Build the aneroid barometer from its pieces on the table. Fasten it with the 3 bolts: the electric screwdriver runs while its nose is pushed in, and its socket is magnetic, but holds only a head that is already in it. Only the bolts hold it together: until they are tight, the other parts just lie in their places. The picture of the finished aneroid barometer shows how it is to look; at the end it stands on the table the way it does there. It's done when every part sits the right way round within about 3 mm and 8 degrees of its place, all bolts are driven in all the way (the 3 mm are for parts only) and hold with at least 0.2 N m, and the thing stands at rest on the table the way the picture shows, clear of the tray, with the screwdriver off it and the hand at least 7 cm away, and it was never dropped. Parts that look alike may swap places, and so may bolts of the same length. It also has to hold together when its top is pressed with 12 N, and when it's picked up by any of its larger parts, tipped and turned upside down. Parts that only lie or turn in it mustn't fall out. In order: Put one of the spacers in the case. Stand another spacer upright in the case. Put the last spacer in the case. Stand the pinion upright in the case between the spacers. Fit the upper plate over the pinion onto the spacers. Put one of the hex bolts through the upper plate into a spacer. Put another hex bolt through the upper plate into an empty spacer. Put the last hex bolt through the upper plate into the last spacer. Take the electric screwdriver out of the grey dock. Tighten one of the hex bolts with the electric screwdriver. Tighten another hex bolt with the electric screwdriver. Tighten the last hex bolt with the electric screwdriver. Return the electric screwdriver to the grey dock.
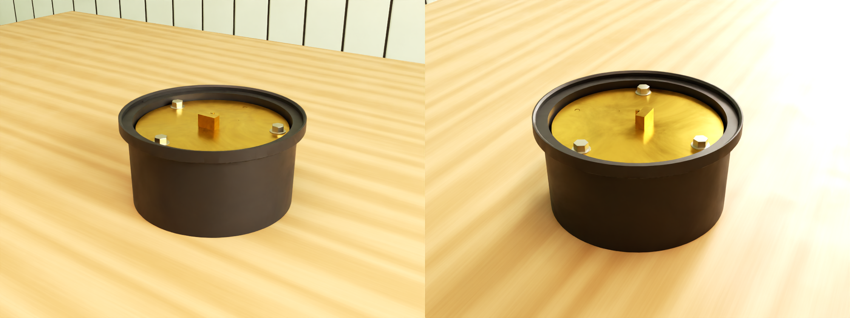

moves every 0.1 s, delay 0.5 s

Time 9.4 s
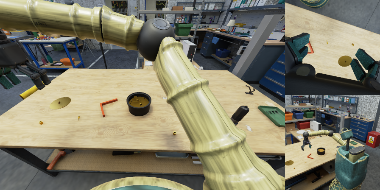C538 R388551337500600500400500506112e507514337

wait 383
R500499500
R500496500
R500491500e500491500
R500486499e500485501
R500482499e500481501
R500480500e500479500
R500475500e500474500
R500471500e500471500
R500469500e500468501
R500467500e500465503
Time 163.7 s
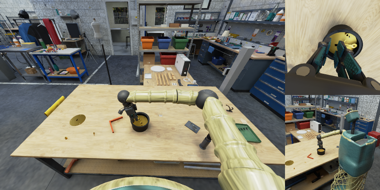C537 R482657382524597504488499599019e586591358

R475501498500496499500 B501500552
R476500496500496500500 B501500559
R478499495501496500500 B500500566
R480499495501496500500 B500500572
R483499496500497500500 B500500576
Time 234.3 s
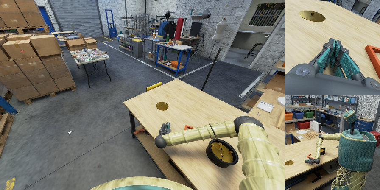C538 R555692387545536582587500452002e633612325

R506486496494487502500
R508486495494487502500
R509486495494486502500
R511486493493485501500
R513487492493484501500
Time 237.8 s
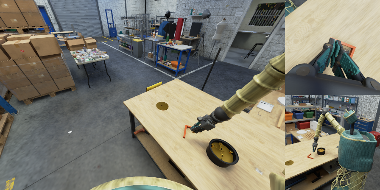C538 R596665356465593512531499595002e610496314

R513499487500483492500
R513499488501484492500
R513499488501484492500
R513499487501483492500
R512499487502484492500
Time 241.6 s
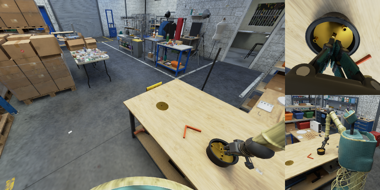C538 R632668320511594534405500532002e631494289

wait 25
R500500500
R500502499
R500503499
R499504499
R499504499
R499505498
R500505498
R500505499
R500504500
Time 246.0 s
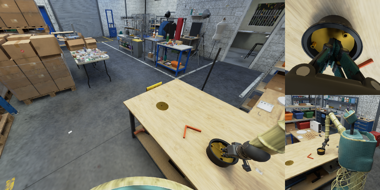C538 R632675319511594534405500532002e635501293

hold
hold
hold
R500500500
hold
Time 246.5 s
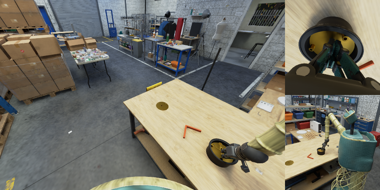C538 R632678319511594534405500532002e636504295

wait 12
R499499501
R500499503
hold
hold
hold
hold
hold
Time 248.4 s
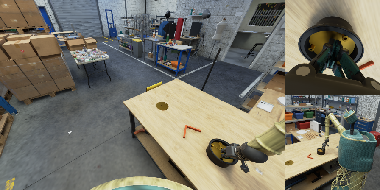C538 R632678319511594534405500532002e636504295

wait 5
R500500501
R500501501
R500502500
R500502500
R500502500
hold
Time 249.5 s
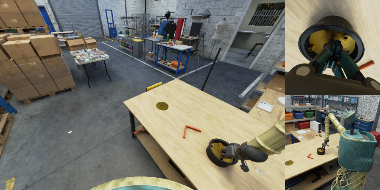C538 R632678319511594533405500532002e636504295

R499502500
hold
hold
hold
hold
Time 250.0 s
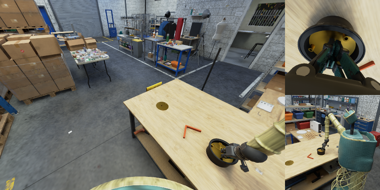C538 R632679319511593534405500531002e636505295

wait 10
Re492501510
hold
hold
hold
hold
hold
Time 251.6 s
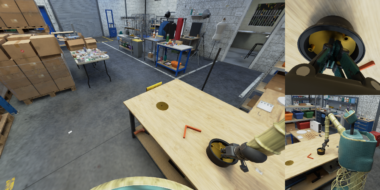C538 R632679320511593534405500532002e635505297

hold
hold
hold
hold
hold
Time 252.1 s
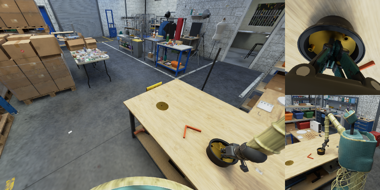C538 R632679320511593534405500532002e634505298

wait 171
R500500500
R500499500
R500498500
R499498499
R499498499501501500500
R499499499501502499500
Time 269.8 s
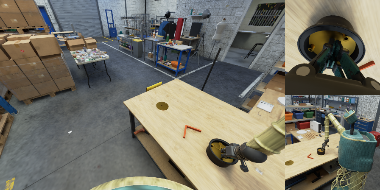C538 R632679320511593534405500532002e634505298

R498500499502503499500
R497501499503505499500
R498501499504507499500
R498500499504507498500
R498500500504506498500
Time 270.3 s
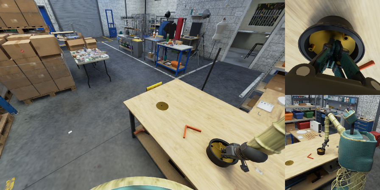C538 R632678319511593534405500532002e634504297

R498500500503506499500
R498500500502504499500
R499500499
hold
hold
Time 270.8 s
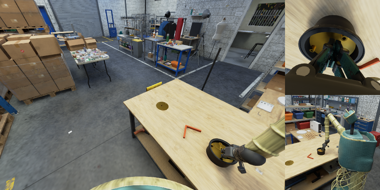C538 R631678319517591538409500541002e634506299

hold
hold
hold
hold
hold
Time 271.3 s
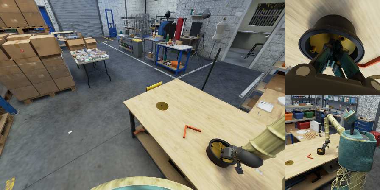C538 R631679319521590539411500546002e634507301

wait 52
R499500501
hold
R500499501
R500499501
R500500502
hold
hold
hold
hold
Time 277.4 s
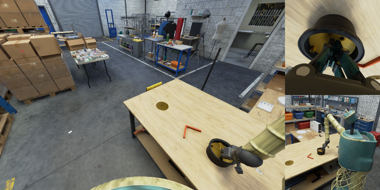C538 R631679319521590539411500546002e634507301

hold
hold
hold
hold
hold
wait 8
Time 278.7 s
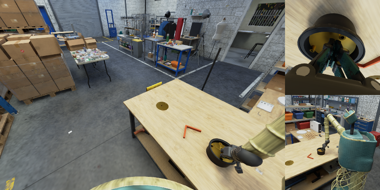C538 R631679320521590539411500546002e634507301

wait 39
R500501500
hold
R499501500
R499501500
hold
R500501500
R500501500
hold
R500501500
hold
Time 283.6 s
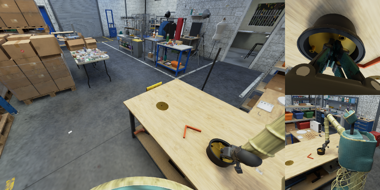C538 R631679320521590539411500546002e634508301

hold
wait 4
Re490501512
R499501500
hold
hold
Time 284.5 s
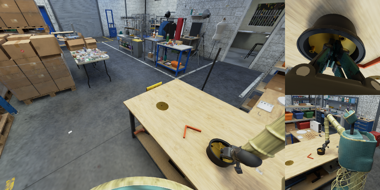C538 R631679320521589540411500546002e635509301

R500500500
hold
hold
hold
hold
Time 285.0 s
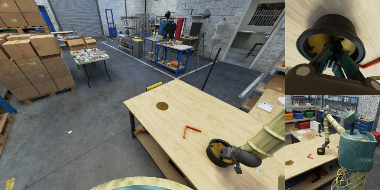C538 R631680320521590539411500546002e632509305

hold
hold
hold
hold
hold
hold
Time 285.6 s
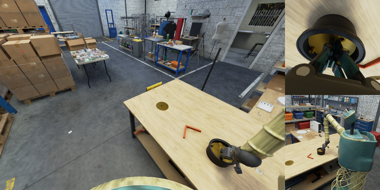C538 R631680320521590539411500546002e632509305

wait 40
R500500500500500500514
R500500500500500500505
hold
hold
R499499500
R499497500
R499495500500500500523
R500491501
R501486502
R503482506
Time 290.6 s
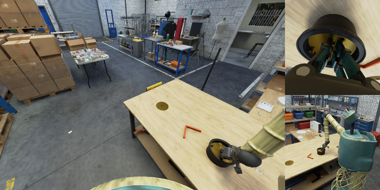C538 R631680320521590539411500546011e632509305

R505480511
R505482512
R504486510
R502492506
hold
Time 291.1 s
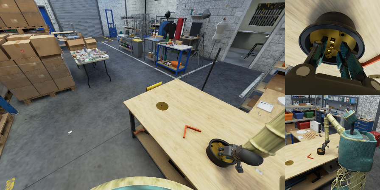C538 R631675320520590539411500546034e629503301

R500499500
hold
hold
hold
hold
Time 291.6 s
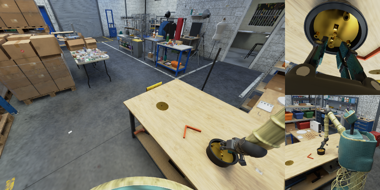C538 R633668325521590539411500546034e625496299

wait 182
R499499502500499500500
R496497506500498500500
R491495513499496501500
R485492522497493501500
R480491531497490501510
R476493536497488501500
R475496538496487501500
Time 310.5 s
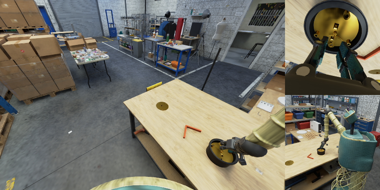C538 R633668326520590540411500545034e625496299

R475497540496487501500
R474498542497488501500
R473498541497488501500
R473498540496487501500
R474498540496487501500
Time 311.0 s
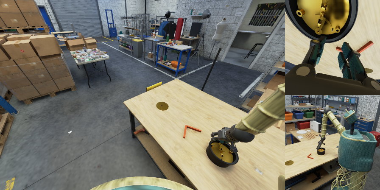C538 R623665343511592537404500528044e614492306

R475499538497488501500
R476500538497488500500
R476500539497488500500
R475500539497488500500
R475499538497488500500
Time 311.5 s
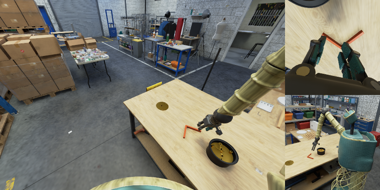C538 R609664366501595531400500504044e605493314

R475500539497488499500
R475501540497488499500
R474502539497488499500
R474502538497488499500
R474502538497488499500
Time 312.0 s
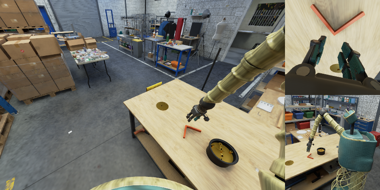C538 R598664385496597525401500484044e601498321

R474503537497489499500
R474503538498488499500
R474504539498488498500
R475505538498488498500
R474506538497488498500
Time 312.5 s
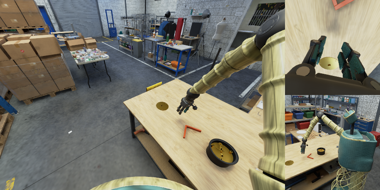C538 R583665409492598516409500460044e595509332

R474507538498488498500
R475509538498488498500
R475510538498488497500
R476512537499488497500
R478516533499489497500
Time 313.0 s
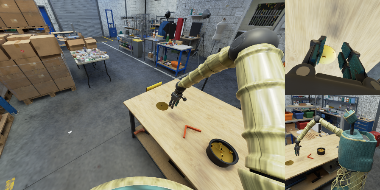C538 R570668431493599508420499440044e588524344

R481518528499490498500
R485519521499492498500
R489519515500493498500
R492518510500494498500
R495515507500495499500
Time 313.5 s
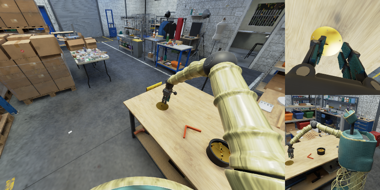C538 R558674451497600502435499424044e576544355

R497511504
R499506502501499500500
hold
hold
hold
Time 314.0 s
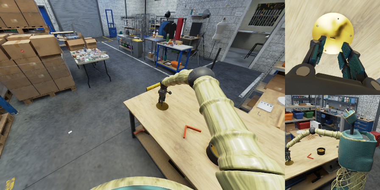C538 R552684459499600499446499416044e568561359

hold
hold
hold
hold
hold
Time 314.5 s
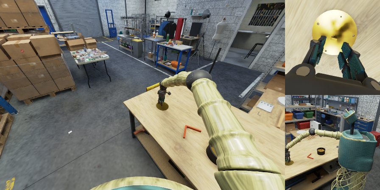C538 R552685460499600500447500415044e567563360

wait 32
R500502500500500499482
R500505500
R500510500
R501514500500501500500
R500516499
R500513499
R499509500
R499506500
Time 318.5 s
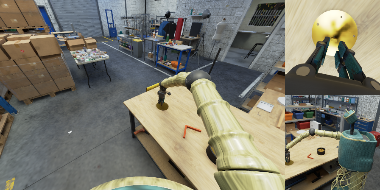C538 R552688460500600500447500415026e567565360

R499504500
R500501500
hold
R500499499500500500482
hold
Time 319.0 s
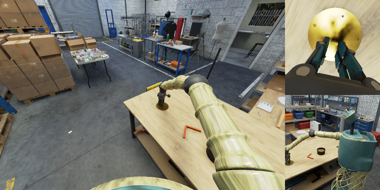C538 R552694460500600500446500416026e566570360

hold
hold
hold
hold
hold
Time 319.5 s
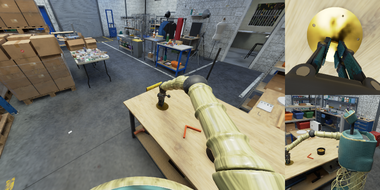C538 R552694460500600500446500416017e566570360

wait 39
R500499500
R500496500
R500489500
R500477500
R500465500
R499457500
R499455501
R499457500
R500463500e506477495
R500474499
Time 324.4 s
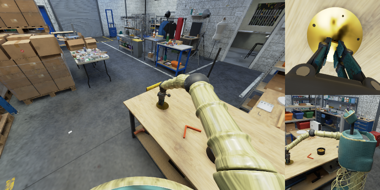C538 R552688459500600500446500416017e567563359

R500485499
hold
hold
hold
R500498499
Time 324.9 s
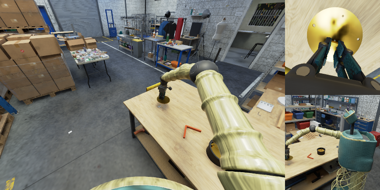C538 R552667460500600500446500416017e569548357

hold
B500500499
R503498499500501500500 B500500494
R512498497500502500500 B500500485
R525498494500503500500 B500500474
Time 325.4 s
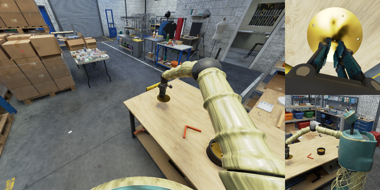C538 R552665460500600500446500416017e569548357

R535498492500504500500 B500500465
R538498490500504500500 B500500456
R536498489500504500500 B500500447
R534498489500504500500 B500500439
R531497490500504500500 B500500433
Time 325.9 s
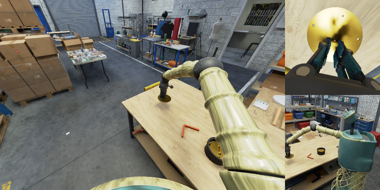C538 R557665458500600500444500417017e572546355

R527498490499503500500 B500500428
R523498491500503499500 B500500423
R518498493500502499500 B500500421
R513497494500501500500 B500500420
R507497497500501500500 B500500420
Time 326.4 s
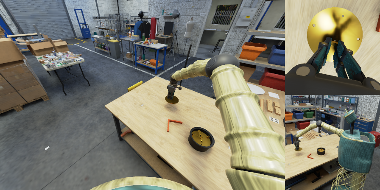C538 R576665453500600500438500422017e584542352

B500500421
R497498500 B500500425
R492498502500499499500 B500500429
R486498504500498499500 B500500434
R481498506500498499500 B500500441
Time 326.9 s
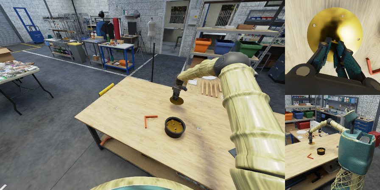C538 R585665449499600500435499424017e589540349

R477498507500498500500 B500500449
R472498508500497500500 B500500458
R469499509500496499500 B500500467
R466499509500496499500 B500500477
R463499509500496499500 B500500487
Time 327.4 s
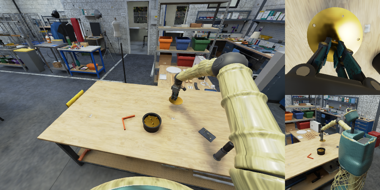C538 R581665451500600500436500423017e584540352

R462497510500496499500 B497500496
R464498508500496500500 B486500500
R474498504500497500500 B470500501
R487495498501498500500 B457500500
R494490494 B450500500
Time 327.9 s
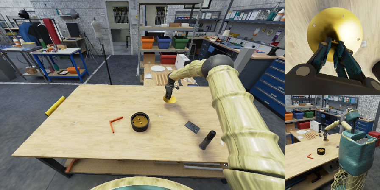C538 R564665457500600500442500419017e575544355

B449500500
B453500501
B463500500
B479500500
hold
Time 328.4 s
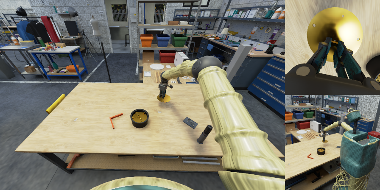C538 R552666457500600499446500416017e568544351

hold
hold
hold
hold
hold
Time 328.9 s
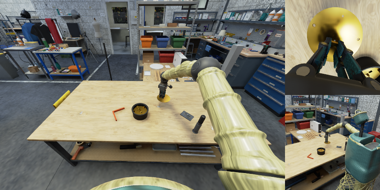C538 R552666459500600499446499416017e568547356

hold
hold
hold
hold
hold
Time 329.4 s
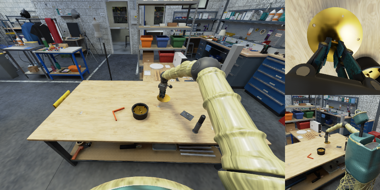C538 R552665459500600500446500416017e568547356

hold
hold
hold
hold
hold
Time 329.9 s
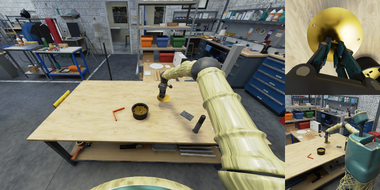C538 R552665460500600500446500416017e568547356

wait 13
R499498499500499500500
R498497498500497500500
R495496497500494500500
R493495495500490500500
R491495494500488499500
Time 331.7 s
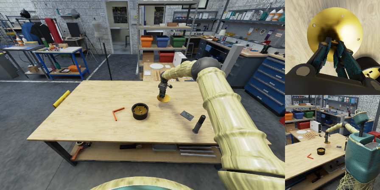C538 R552665460500600500446500416017e568547357

R490495493500487499500
R489496492499486500500
R489497492499485500500
R488498491500485500500
R486498490500483500500
